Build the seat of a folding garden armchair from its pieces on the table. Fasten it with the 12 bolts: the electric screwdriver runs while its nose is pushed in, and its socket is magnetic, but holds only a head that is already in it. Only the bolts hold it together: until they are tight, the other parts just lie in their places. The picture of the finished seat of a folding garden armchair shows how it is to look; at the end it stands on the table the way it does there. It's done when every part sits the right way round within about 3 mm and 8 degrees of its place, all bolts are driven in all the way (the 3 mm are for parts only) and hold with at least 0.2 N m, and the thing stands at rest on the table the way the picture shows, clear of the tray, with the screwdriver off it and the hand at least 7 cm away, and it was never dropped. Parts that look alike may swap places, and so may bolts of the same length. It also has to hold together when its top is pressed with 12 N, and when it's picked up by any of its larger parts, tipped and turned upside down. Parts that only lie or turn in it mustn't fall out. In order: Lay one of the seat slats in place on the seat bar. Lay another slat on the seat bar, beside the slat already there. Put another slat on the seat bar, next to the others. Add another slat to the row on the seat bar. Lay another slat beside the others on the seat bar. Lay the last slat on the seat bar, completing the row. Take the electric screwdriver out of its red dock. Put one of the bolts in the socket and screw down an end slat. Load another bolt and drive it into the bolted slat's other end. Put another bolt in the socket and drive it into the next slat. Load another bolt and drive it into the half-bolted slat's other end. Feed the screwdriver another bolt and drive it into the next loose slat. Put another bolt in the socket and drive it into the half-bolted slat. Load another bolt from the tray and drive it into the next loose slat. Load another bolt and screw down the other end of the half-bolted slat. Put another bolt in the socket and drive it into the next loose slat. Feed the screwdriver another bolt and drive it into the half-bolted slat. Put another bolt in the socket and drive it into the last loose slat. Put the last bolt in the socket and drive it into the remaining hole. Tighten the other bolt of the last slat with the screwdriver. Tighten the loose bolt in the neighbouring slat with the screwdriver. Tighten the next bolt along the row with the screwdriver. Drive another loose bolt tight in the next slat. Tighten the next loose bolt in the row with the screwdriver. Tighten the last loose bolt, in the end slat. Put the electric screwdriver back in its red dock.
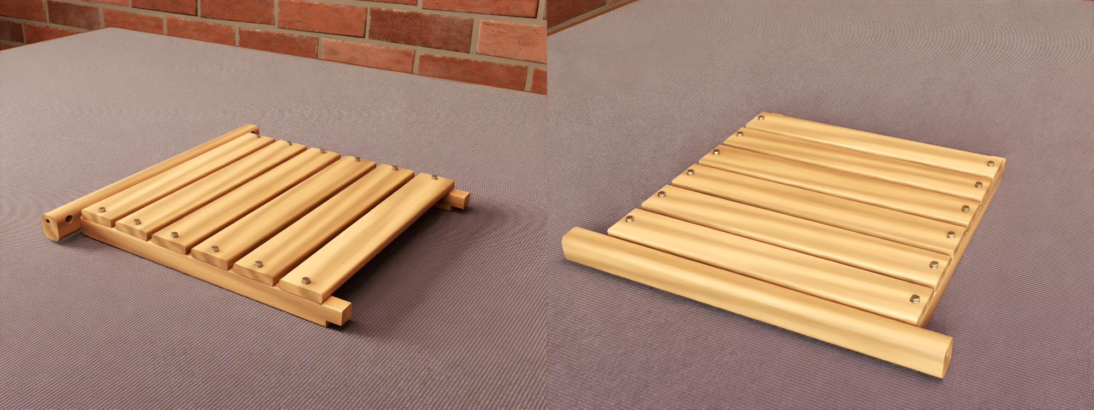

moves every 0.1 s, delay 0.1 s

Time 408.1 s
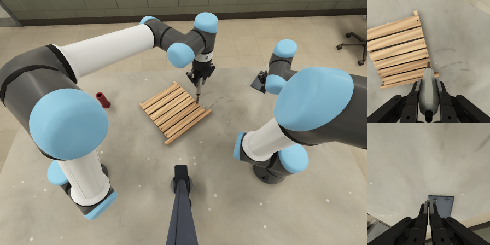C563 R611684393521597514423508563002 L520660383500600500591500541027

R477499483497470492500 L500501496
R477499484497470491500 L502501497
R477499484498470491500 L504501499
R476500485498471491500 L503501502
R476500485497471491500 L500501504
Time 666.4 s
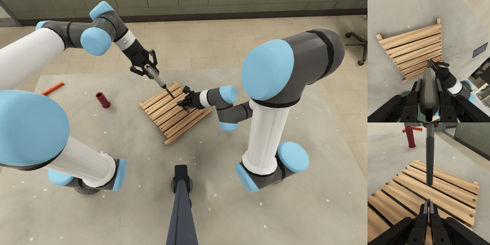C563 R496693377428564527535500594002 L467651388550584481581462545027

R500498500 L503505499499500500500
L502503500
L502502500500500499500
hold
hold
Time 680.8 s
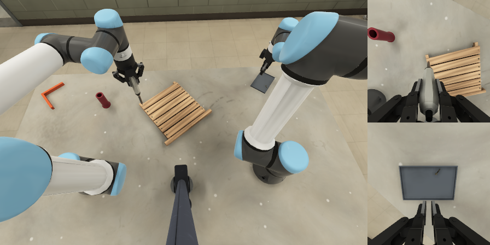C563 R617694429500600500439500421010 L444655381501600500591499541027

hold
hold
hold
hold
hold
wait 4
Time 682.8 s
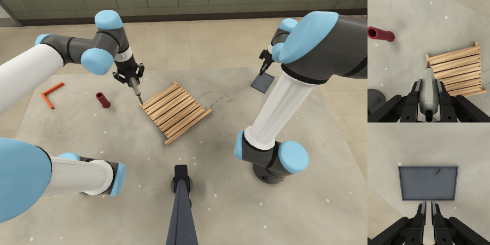C563 R617695429500600500439500421010 L444656380501600500591499541027

L501501498
L501501498
L500501499
L500501499
L500501500
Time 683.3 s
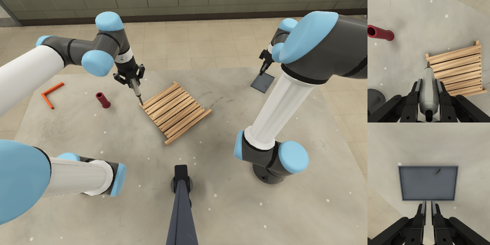C563 R617695429500600500439500421010 L445657379501600500591499541027

L501501500
L500501500
L500501500
L500501500
hold
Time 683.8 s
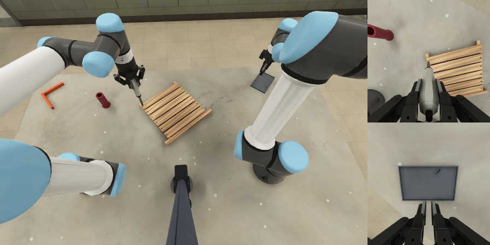C563 R617695429500600500439500421010 L445658379501600500591499541027

L500501500
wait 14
L500500500
hold
L499500501
hold
L499500500
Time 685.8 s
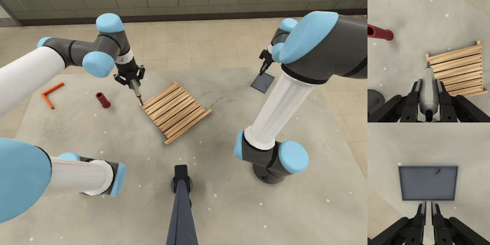C563 R617695429500600500439500421010 L445658380501600500591499541027

hold
L500499499
L500500499
L500501499
L501501499
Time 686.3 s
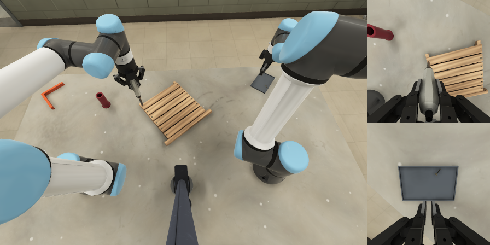C563 R617695429500600500439500421010 L445658379501600500591499541027

hold
L501500500
L502500500
L502501501
hold
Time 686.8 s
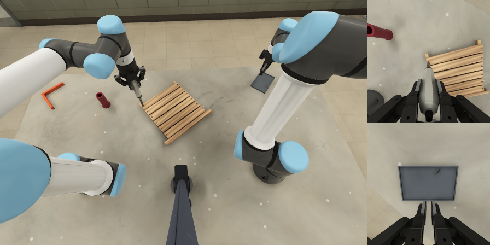C563 R617695429500600500439500421010 L445659379501600500591499541027

L500500502
L499500502
hold
L499501501
L499501500
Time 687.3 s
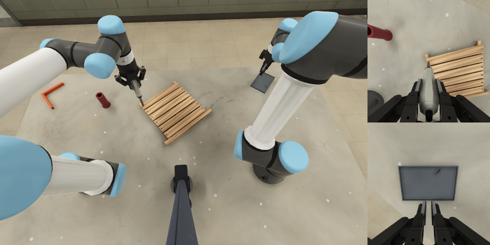C563 R617695429500600500439500421010 L445660380501600500591499541027

L498501500
L498500499
hold
L500501499
L501500499
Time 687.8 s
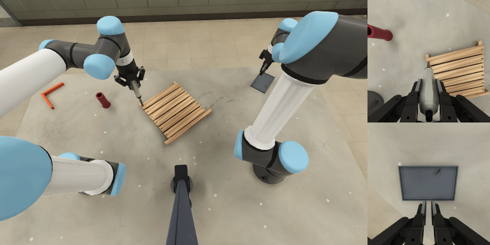C563 R617695429500600500439500421010 L444660380501600500591499541027

L502500499
hold
L500500500
hold
hold
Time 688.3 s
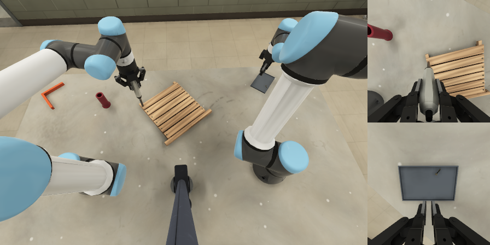C563 R617695429500600500439500421010 L445660379501600500591499541027

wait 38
R504501495
R509502489500500500490
R516505480
R521509473
R522512473
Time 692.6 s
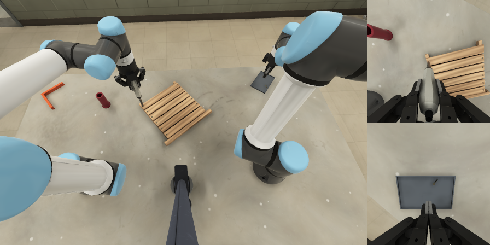C563 R621696424500600500439500421000 L445660379501600500591499541027

R520514476
R513513484
R506512492
R502509497
R501507499
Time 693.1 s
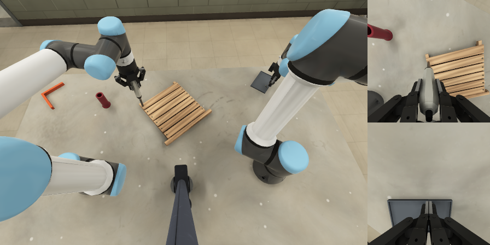C563 R630703413500600500439500421000 L445660379501600500591499541027

R500505500
R500503500
R499502501
hold
R499501501
